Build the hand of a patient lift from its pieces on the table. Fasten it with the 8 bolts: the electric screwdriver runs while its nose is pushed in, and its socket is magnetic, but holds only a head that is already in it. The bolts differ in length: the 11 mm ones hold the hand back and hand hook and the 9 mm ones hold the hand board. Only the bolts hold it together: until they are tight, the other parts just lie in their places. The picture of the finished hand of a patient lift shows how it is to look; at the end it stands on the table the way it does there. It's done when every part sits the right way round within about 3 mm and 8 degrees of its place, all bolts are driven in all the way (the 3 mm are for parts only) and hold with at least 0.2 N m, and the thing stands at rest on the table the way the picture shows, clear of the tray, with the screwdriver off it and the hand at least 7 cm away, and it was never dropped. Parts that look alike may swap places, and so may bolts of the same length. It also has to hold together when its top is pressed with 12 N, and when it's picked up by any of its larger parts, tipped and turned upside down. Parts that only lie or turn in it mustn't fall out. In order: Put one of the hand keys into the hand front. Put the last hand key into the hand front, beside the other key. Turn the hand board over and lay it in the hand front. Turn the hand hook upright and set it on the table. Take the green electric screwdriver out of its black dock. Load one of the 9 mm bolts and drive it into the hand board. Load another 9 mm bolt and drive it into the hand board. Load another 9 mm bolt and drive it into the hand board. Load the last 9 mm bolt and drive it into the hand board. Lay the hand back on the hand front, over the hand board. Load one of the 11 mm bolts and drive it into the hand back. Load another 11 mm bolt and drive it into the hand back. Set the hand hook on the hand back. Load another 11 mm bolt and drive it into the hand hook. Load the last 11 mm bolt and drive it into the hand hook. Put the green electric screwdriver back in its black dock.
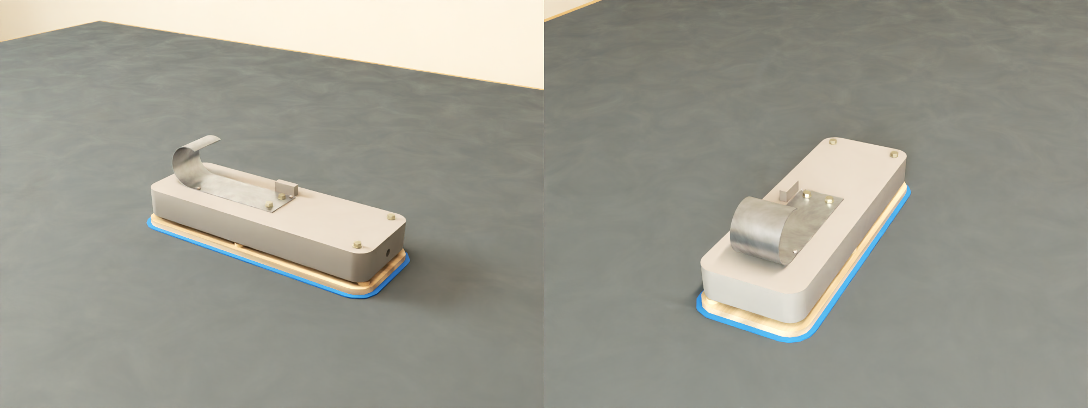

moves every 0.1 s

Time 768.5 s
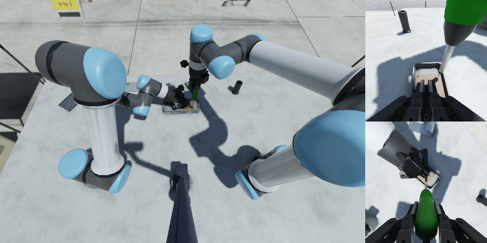C562 R515658381500600499571500570031 L507698389579562501501501400007

hold
hold
hold
hold
hold
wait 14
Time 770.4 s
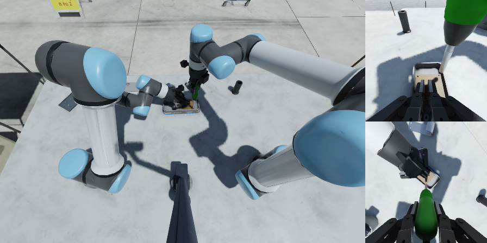C562 R515658381500600499571500570031 L507698389579562501501501400007

hold
hold
hold
hold
hold
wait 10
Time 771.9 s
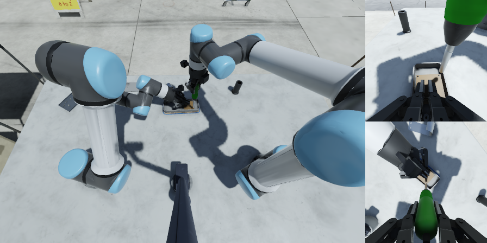C562 R515658381500600499571500570031 L507698389579562501501501400007

hold
hold
hold
hold
hold
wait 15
